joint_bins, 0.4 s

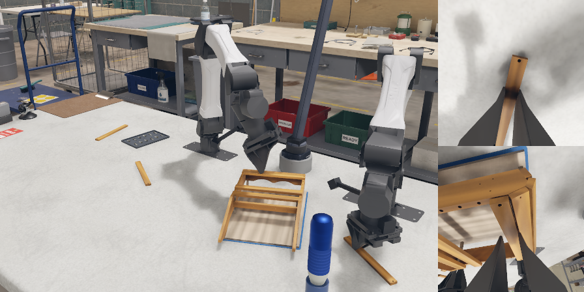R joints 59 5 110 48 65 -54, 203 10 79, -21 45 -87, -90 -44 -1, 19. L joints -16 2 127 50 90 42, 287 333 15, 1 0 -100, -85 53 -1, 15. Camera 1151 657 618, -71 -59 -38, -64 77 -2

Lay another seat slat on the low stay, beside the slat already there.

128 120 128 131 128 128 82 128 128 128 128 128 128 18
